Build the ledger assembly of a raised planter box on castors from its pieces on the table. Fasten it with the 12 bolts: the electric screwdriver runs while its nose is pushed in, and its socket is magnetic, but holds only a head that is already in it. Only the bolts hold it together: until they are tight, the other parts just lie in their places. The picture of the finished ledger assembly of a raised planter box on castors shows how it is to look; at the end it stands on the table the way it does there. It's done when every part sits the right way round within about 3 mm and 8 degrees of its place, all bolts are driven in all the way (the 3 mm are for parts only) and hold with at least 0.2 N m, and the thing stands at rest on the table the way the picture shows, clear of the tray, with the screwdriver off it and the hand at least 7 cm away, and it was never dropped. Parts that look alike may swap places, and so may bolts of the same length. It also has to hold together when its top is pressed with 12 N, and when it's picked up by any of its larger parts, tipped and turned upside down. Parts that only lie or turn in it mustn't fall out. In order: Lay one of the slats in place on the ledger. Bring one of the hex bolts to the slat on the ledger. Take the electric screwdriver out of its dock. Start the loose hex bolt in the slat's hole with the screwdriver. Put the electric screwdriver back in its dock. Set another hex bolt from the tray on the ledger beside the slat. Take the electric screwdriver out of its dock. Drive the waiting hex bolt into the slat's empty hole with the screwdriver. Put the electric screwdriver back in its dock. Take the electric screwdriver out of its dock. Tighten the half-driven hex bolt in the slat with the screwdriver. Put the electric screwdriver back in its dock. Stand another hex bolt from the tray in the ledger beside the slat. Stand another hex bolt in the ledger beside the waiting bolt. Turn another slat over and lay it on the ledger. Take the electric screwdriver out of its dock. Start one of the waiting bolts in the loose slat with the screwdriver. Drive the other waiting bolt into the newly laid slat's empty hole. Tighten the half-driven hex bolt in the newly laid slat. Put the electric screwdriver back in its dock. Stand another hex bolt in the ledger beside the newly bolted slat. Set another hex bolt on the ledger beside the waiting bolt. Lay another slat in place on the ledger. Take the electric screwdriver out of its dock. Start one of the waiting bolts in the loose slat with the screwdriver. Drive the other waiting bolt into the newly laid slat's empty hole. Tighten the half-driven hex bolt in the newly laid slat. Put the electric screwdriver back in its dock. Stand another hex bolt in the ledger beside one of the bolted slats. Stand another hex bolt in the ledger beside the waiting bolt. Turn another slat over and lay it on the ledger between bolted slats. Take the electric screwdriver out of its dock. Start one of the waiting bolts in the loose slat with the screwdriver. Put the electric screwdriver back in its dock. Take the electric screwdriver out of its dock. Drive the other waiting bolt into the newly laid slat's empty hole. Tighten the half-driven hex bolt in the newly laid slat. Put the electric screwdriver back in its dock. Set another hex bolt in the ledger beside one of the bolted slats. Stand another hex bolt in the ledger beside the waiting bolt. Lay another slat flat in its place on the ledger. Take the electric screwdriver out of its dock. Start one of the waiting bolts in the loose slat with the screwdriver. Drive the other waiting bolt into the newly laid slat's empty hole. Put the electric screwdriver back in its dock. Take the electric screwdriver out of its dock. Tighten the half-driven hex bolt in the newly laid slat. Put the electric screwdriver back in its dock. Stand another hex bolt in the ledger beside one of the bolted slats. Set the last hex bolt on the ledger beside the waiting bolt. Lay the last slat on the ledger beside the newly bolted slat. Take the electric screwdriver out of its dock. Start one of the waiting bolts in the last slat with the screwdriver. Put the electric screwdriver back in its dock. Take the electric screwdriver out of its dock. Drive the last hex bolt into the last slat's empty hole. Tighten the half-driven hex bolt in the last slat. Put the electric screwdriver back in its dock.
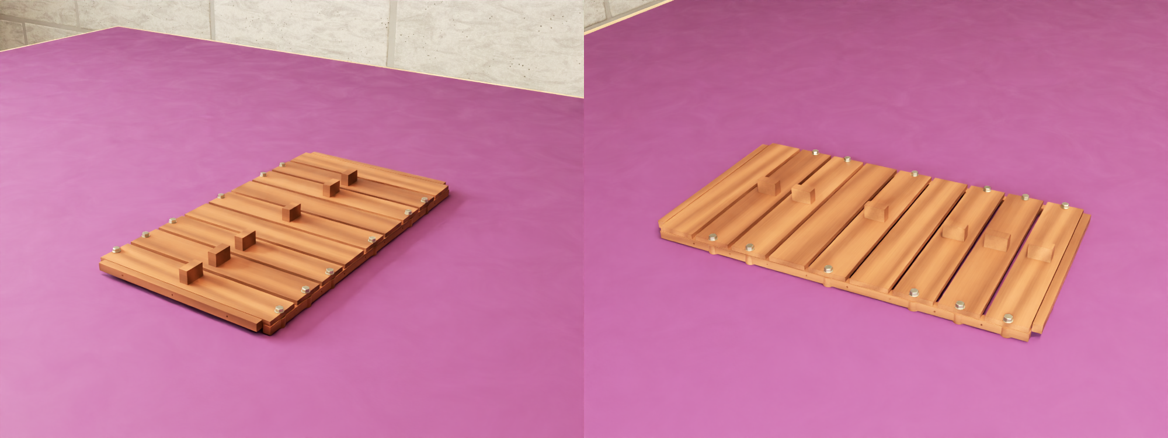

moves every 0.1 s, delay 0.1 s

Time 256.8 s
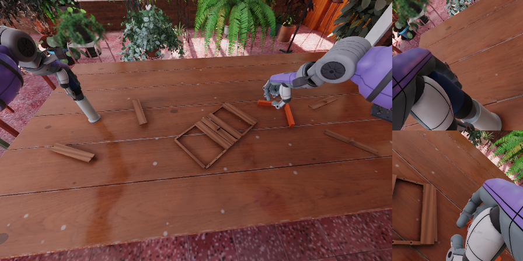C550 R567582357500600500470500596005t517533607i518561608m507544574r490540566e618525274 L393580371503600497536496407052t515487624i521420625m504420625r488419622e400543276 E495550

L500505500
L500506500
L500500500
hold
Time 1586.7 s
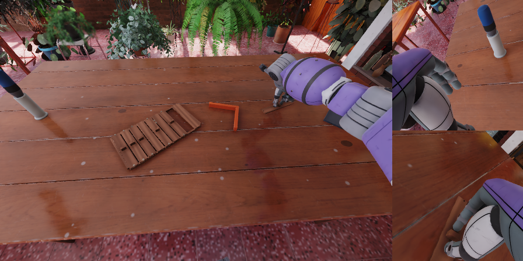C550 R596609389500600500591500542009t515529625i516564625m506544574r490540566e591547307 L338553303505600499556496417058t515490624i521417625m504417625r488416622e384538228 E482550

R500500500
Ri499500500
hold
hold
hold
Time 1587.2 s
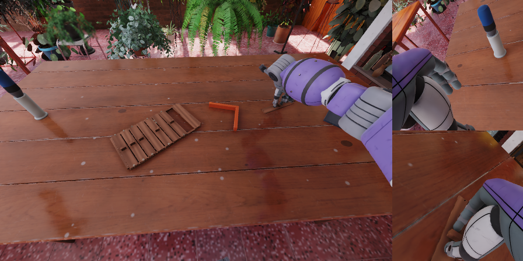C550 R596610390500600500591500542009t515529625i515564625m507544574r490540566e591548307 L338553303505600499556496417058t515490624i521417625m504417625r488416622e384538228 E482550

hold
Rt500501500
R500500500499500500500t500503500i500498500
Rt500507498i501494498m500500499r500500499
Rt501511497i502490497m500500497r500500497
Rt501511497i502490497
R500501500m500500497r500500497
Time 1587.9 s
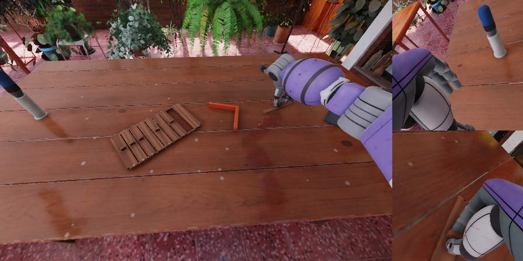C550 R596610389500600499591500542003t515534624i516560624m507544573r490540565e590548307 L338553303505600499556496417058t515490624i521417625m504417625r488416622e384538228 E482550

Rm500500497r500500497
R500501500m500500497
Rt500506498i500494498m500500497r500500497
R500502500m500500497
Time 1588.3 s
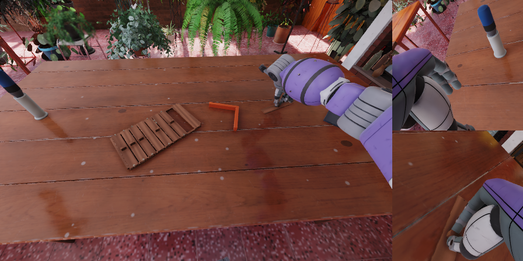C550 R596610390500600499591500542000t516538623i517557623m507544568r490540561e590548307 L338553303505600499556496417058t515490624i521417625m504417625r488416622e384538228 E482550

Rm500500497r500501497
R500501500m500500497
Rm500500497r500501498
Rm500501498r500501498
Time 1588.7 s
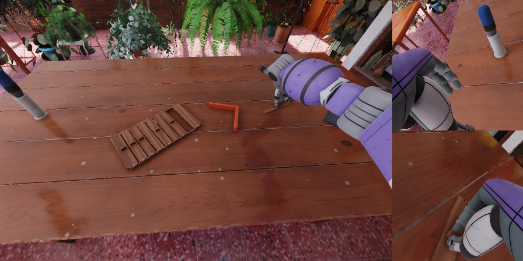C550 R596610390500600499591500542000t515538623i516557623m507544565r490541558e590548307 L338553303505600499556496417058t515490624i521417625m504417625r488416622e384538228 E482550

Rm500501498
Rr500501499
R500500500
R500498500
R500494500
R501490500
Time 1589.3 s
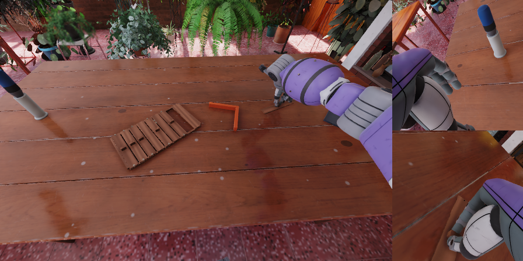C550 R596610390500600499591500542000t515538623i516557624m507545562r490543556e590548307 L338553303505600499556496417058t515490624i521417625m504417625r488416622e384538228 E482550

R500487500t501506498
R500485501
R501485501
hold
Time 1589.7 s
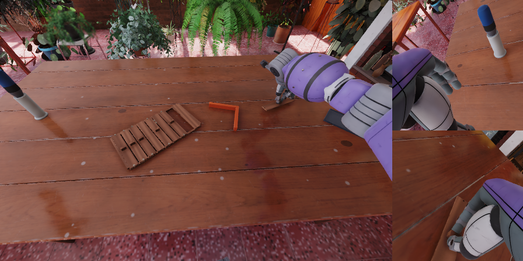C550 R596605390500600499591500542000t515538623i516557624m507545562r490543556e592546307 L338553303505600499556496417058t515490624i521417625m504417625r488416622e384538228 E482550

R500498500
hold
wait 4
R500499500
R497493499500498500500
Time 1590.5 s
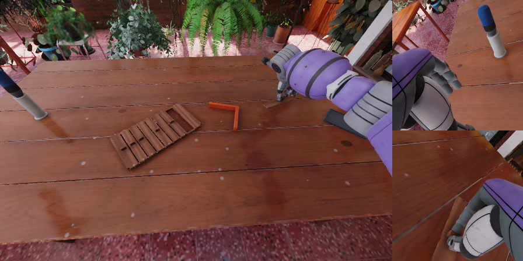C550 R596602390500600499591500542000t516538623i516557624m507545562r490543556e592545307 L338553303505600499556496417058t515490624i521417625m504417625r488416622e384538228 E482550

R493487498500496500500
R482488498500491500500
R472494497500485501500
R466498496500482501500
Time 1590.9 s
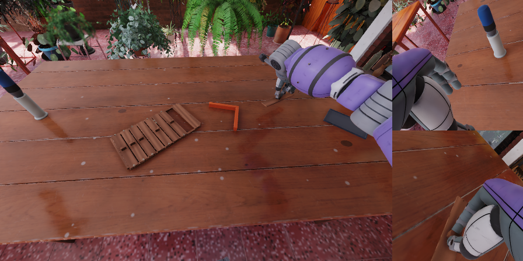C550 R591598389500600499586500551000t516538623i516557624m507545562r490543556e594544306 L338553303505600499556496417058t515490624i521417625m504417625r488416622e384538228 E482550

R465498495500481500500
R465498494500481500500e505498497
R465498494499481501500
R464498496499481501500
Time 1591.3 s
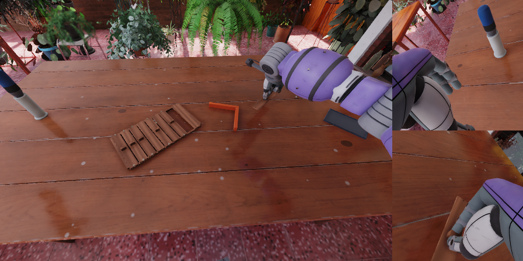C550 R576597387501600499569500573000t516538623i516557624m507545562r490543556e597544304 L338553303505600499556496417058t515490624i521417625m504417625r488416622e384538228 E482550

R464499496500481500500
R464498496500481500500
R465497496500481501500
R466497497500481501500
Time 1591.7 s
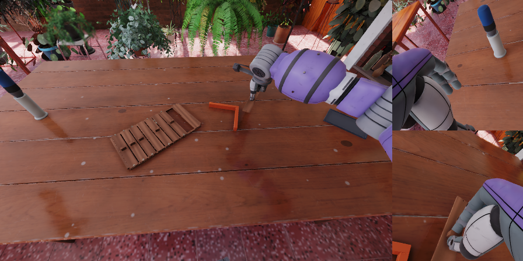C550 R560597385501600499545501589000t516538623i516557624m507545562r490543556e596545304 L338553303505600499556496417058t515490624i521417625m504417625r488416622e384538228 E482550

R466499496500481501500e497498503
R465499495500481501500
R465497495500481500500
R465498495500481500500
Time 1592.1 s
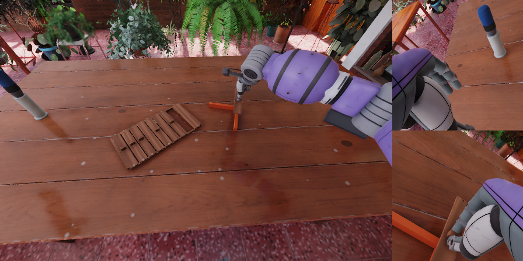C550 R545596383501600499519501598000t516538623i516557624m507545562r490543556e595544305 L338553303505600499556496417058t515490624i521417625m504417625r488416622e384538228 E482550

R464498496500481501500
R465499496500481501500
R466498496500481501500
R467499496500481500500
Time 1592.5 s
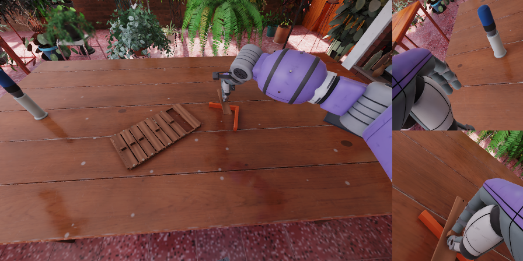C550 R530595381501600499490501600000t516538623i516557624m507545562r490543556e591546307 L338553303505600499556496417058t515490624i521417625m504417625r488416622e384538228 E482550

R467499495500481500500e488498507
R465498494500481500500
R465497495500481501500
R464498495500481501500
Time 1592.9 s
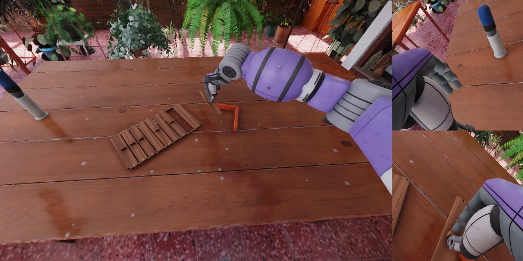C550 R517595379501600500466501594000t516538623i516557624m507545562r490543556e585546310 L338553303505600499556496417058t515490624i521417625m504417625r488416622e384538228 E482550

R465498495500481500500
R464498495500481500500
R465499496500481501500
R466499496500481501500
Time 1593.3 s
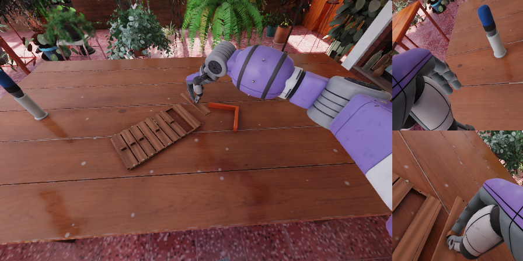C550 R502594377501600500441501580000t516538623i516557624m507545562r490543556e577547314 L338553303505600499556496417058t515490624i521417625m504417625r488416622e384538228 E482550

R466498496500481500500
R466497496500481500500e474496508
R465497496500481501500
R466497495500482501500
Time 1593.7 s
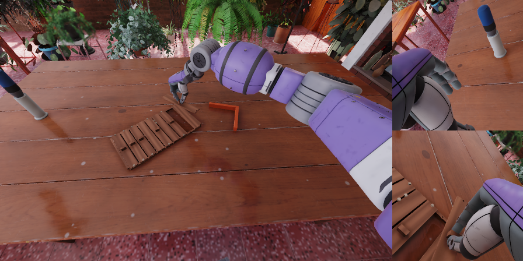C550 R485593375501600499418501557000t516538623i516557624m507545562r490543556e566546317 L338553303505600499556496417058t515490624i521417625m504417625r488416622e384537228 E482550

R468497495500483500500
R473499496501486500500
R480499498501490501500
R490500499500495500500
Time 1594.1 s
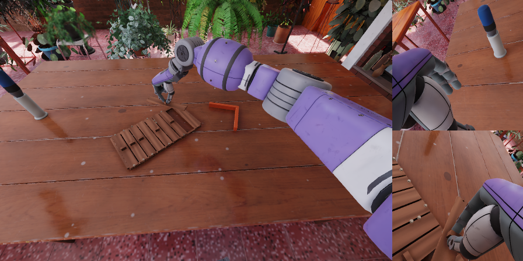C550 R473592373500600500407500537000t516538623i516557624m507545562r490543556e553545319 L338553303505600499556496417058t515490624i521417625m504417625r488416622e384538228 E482550

R497500499500498500500
R500500500
hold
hold
B500501499
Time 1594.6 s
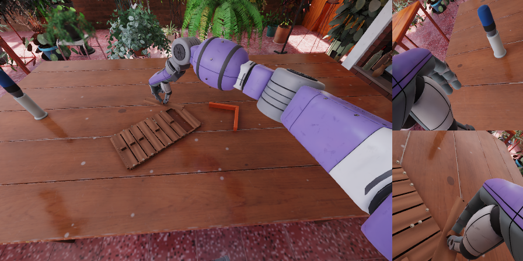C550 R471592373500600500406500534000t516538623i516557624m507545562r490543556e550545319 L338553303505600499556496417058t515490624i521417625m504417625r488416622e384538228 E482550

B500504496
B500508492
B500512488
B501516484
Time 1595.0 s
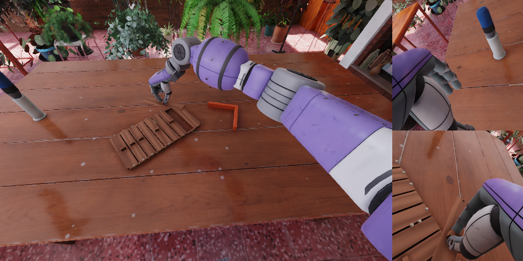C550 R471592373500600500406500534000t516538623i516557624m507545562r490543556e550545319 L338553303505600499556496417058t515490624i521417625m504417625r488416622e385538228 E482550

B501520480
B501524476
B501527472
B501530470
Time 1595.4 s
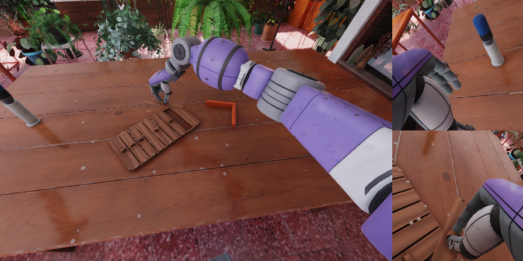C550 R471592373500600500406500534000t516538623i516557624m507545562r490543556e550545320 L338553303505600499556496417058t515490624i521417625m504417625r488416622e385538227 E482550

B501533467
B501535465
B502535464
B502537463
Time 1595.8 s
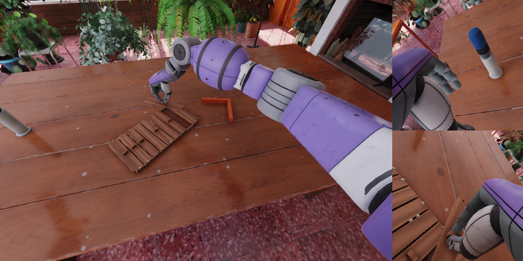C550 R471592373500600500406500534000t516538623i516557624m507545562r490543556e551545320 L338553303505600499556496417058t515490624i521417625m504417625r488416622e386538227 E482550

B502538461
B502539460
B502538461
B501538461
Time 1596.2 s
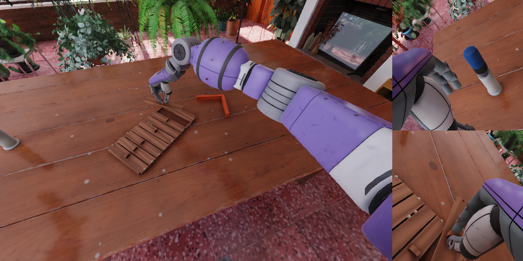C550 R471592373500600500406500534000t516538623i516557624m507545562r490543556e550545320 L338553303505600499556496417058t515490624i521417625m504417625r488416622e386538227 E482550

B501537463
B502536464
B502534466
B501531468
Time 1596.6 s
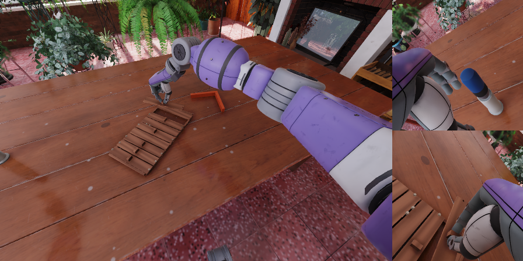C550 R471592373500600500406500534000t516538623i516557624m507545562r490543556e551545320 L338553303505600499556496417058t515490624i521417625m504417625r488416622e386538227 E482550

B501528471
B501525475
Ri501493498 B501521478
B500518482
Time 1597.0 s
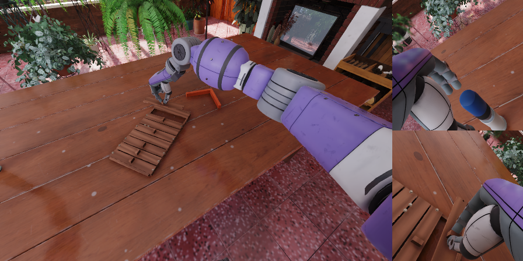C550 R471592373500600500406500534000t516538623i516557624m507545562r490543556e550545320 L338553303505600499556496417058t515490624i521417625m504417625r488416622e385538228 E482550

B500514486
B500510490
B500506494
hold
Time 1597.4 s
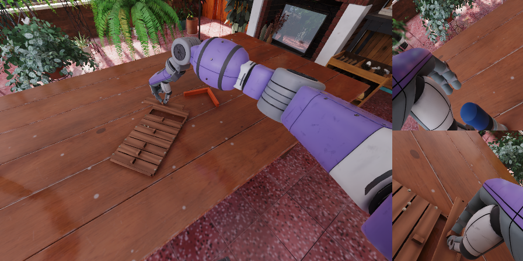C550 R471592373500600500406500534000t516538623i516557624m507545562r490543556e550545319 L338553303505600499556496417058t515490624i521417625m504417625r488416622e385538228 E482550

hold
hold
hold
hold
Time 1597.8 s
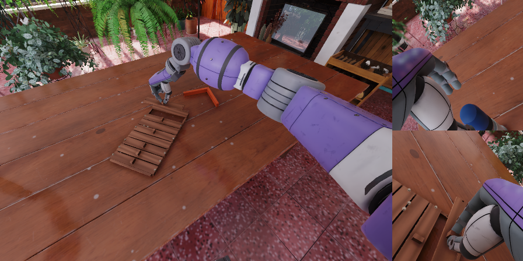C550 R471592373500600500406500534000t516538623i516557624m507545562r490543556e550545319 L338553303505600499556496417058t515490624i521417625m504417625r488416622e384538228 E482550

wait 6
R500498500t501504499i501495498
R500494500t501503499i501496499
R500503499
R500522498t500502499i500497499m500500501r500500501
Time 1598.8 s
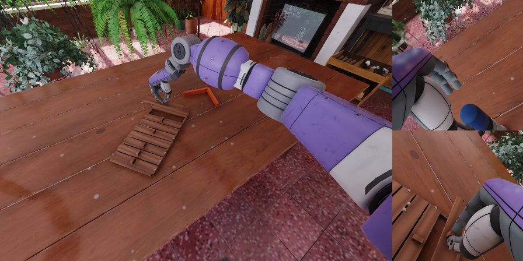C550 R471591373500600500406500534000t516538623i516557624m507545562r490543556e550545319 L338553303505600499556496417058t515490624i521417625m504417625r488416622e384538228 E482550

R500530498i500497499
R500526498t500502500m500500502
R500516498i500498500r500500501
hold
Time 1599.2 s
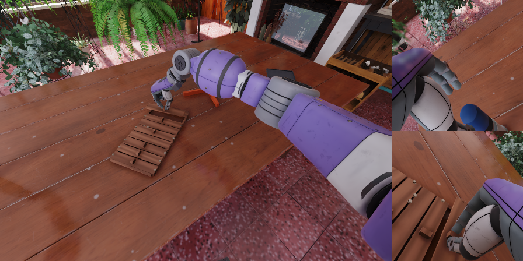C550 R471600372500600500406500534000t516537623i516557624m507545563r490543556e549549317 L338553303505600499556496417058t515490624i521417625m504417625r488416622e384538228 E482550

Rm500499501r500499501
Rt500503499i500497499r500499501
Rm500500501
hold
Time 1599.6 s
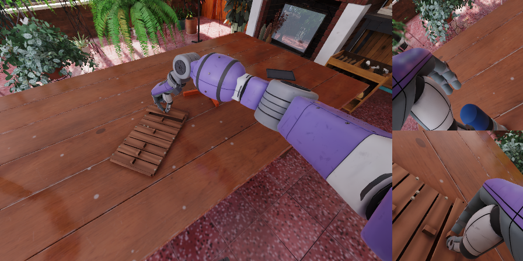C550 R471602372500600500406500534000t516537624i516557625m507544565r490542557e549550317 L338553303505600499556496417058t515490624i521417625m504417625r488416622e384538228 E482550

Rr500500501
R501501501501499502500
R503502502502499503500
R503504501502499503500
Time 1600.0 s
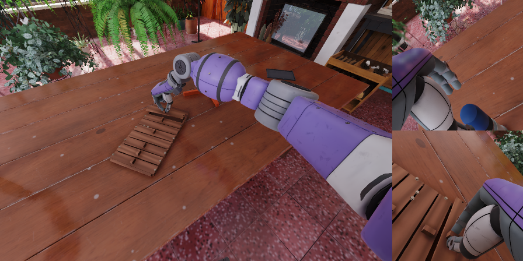C550 R471602372500600500406500534000t515537623i516557624m507545565r490542558e550551317 L338553303505600499556496417058t515490624i521417625m504417625r488416622e384538228 E482550

R502506500m499500501
R501508500501500501500
R501508500
R501505500
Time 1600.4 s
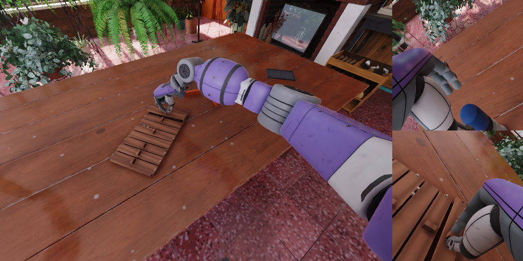C550 R472604373496600503406495533000t515537623i516557624m506544566r490542559e552553316 L338553303505600499556496417058t515490624i521417625m504417625r488416622e384538228 E482550

hold
hold
hold
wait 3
R499501500500501501500
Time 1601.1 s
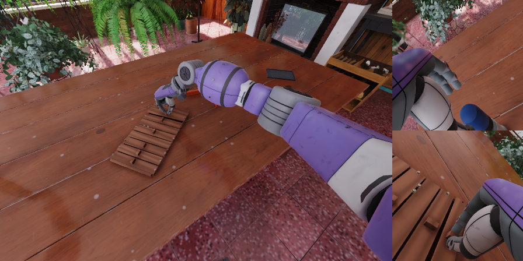C550 R472606373496600503406495533000t515537623i516557624m506544566r490542559e552553316 L338553303505600499556496417058t515490624i521417625m504417625r488416622e384538228 E482550

R498502500501502501500
R499502500501501501500
hold
hold
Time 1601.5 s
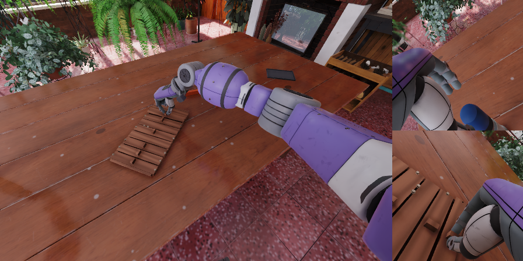C550 R471606373495600504406493534000t515537623i516557624m506544566r490542559e552554316 L338553303505600499556496417058t515490624i521417625m504417625r488416622e384538228 E482550

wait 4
R500500500501500500500
R500500499501500501500
hold
R500500500
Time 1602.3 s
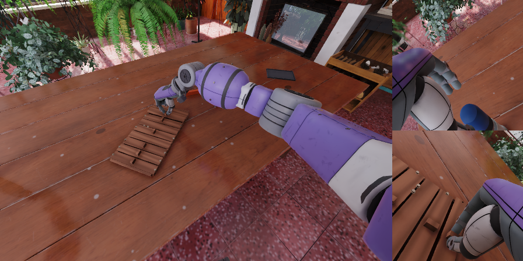C550 R471606373494600505406493534000t515537623i516557624m506544566r490542559e553554315 L338553303505600499556496417058t515490624i521417625m504417625r488416622e384538228 E482550

R500501501
R500502500
R500503500
R500503500t500502500
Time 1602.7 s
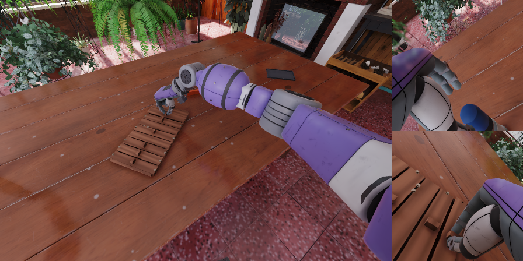C550 R472607373494600505406492534000t515537623i516557624m506544566r490542559e553555315 L338553303505600499556496417058t515490624i521417625m504417625r488416622e384538228 E482550

Rt500501500i500499500
Rt500499500i500501500
Rt500497500i500503500
R500499500m500499503r500499502
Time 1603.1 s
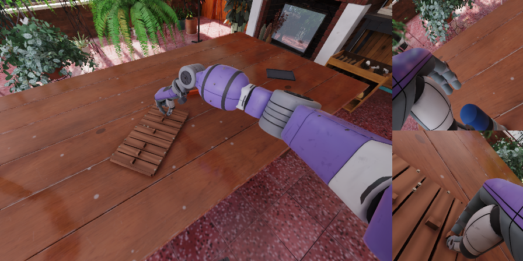C550 R472607373494600505406492534000t515537624i516557624m506545566r490542559e553555315 L338553303505600499556496417058t515490624i521417625m504417625r488416622e384538228 E482550

Rt500497501i500503501m500499505r500499505
Rt500496501i499504501m500500505r500499505
Rt500496501i499504501m500500504r500499504
R500497500t500496500i499503500m500500503r500500503
